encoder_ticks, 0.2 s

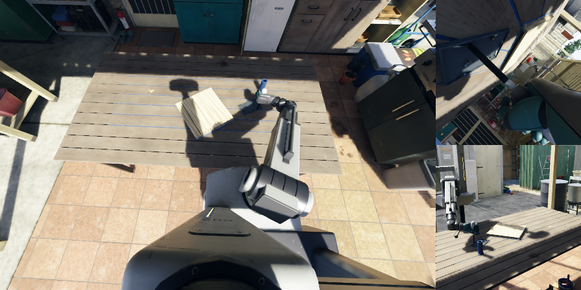R joints 25 64 112 88 -74 149, 697 -70 127, 97 25 -6, -26 95 -18, 0, tips 36 66 101, 18 32 74, 5 29 74, -8 26 68, -19 27 69. Torso joints 690. Base. Camera 10 172 884, 36 1 -93, 3 -100 0
2330,2779,112,3046,1205,3747,0,36,66,101,18,32,74,5,29,74,-8,26,68,-19,27,69,690,0,0,2048

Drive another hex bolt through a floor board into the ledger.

2335,2783,107,3040,1203,3748,0,35,67,100,20,32,74,5,29,74,-9,28,52,-17,28,48,690,0,0,2048
